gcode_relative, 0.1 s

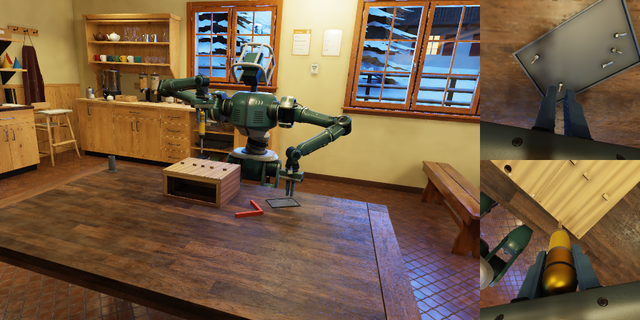R 315 -196 1118, 0 0 -100, 81 -59 0, 31. L 337 305 801, 0 0 -100, -17 -99 0, 11. Base. Camera 1799 502 1369, -92 -29 -27, -32 95 5

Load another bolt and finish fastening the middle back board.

T1 G91 G1 X-0.4 Y-0.3 Z-2.5 A0.0 B0.0 C0.0 S0.3
T2 G91 G1 X0.0 Y0.0 Z-2.5 A0.0 B0.0 C0.3 S11.2
